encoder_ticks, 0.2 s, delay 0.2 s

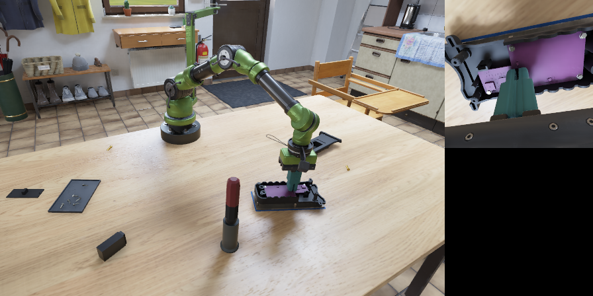R joints 25 54 -9 62 -13 76 -166, 486 -271 50, 0 1 -100, -94 -35 0, 3. Camera 453 -982 584, -22 83 -52, 96 28 3
2329,2661,1947,2755,1896,2918,163,3

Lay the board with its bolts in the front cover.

2331,2665,1948,2753,1896,2917,163,0
